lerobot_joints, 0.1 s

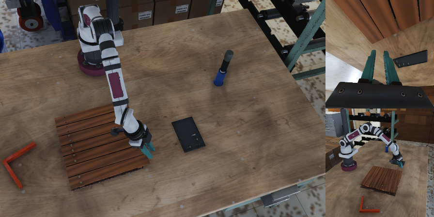R joints -1 51 77 18 49 -90, 547 89 83, 22 35 -91, -83 55 1, 20. Camera 1003 -117 1210, -47 24 -85, 32 94 8
{"j1.pos": -0.7, "j2.pos": 51.5, "j3.pos": 76.5, "j4.pos": 17.5, "j5.pos": 49.1, "j6.pos": -89.8, "grip.pos": 25}

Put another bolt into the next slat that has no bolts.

{"j1.pos": -6.4, "j2.pos": 55.3, "j3.pos": 69.6, "j4.pos": 13.4, "j5.pos": 54.2, "j6.pos": -91.3, "grip.pos": 25}
